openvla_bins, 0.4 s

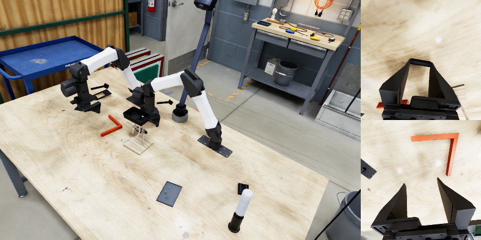R -473 -62 1360, -5 78 62, 79 41 -46, 75. L -141 10 1469, -8 80 60, 35 59 -73, 48. Camera 921, 9 -80 -60

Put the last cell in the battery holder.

128 128 128 128 128 128 255 126 120 122 129 126 131 147
